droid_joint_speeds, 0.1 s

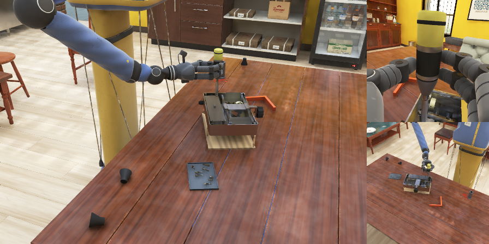R joints -5 71 -62 120 41 18 130, 515 -272 243, 78 63 2, 63 -78 2, 31, tips 0 -27 176, 15 27 178, -15 26 177. Torso joints 912. Base. Camera 870 -1639 757, -30 82 -48, 94 35 1

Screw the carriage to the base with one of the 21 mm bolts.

[0.01, 0.22, 0.04, 0.20, -0.09, -0.09, 0.03, 0.89, 0.000, 0.000, 0.000, 0.000, 0.000, 0.000, 0.000, 0.000, 0.000, -0.001, 0.000, 0.000, 0.00]
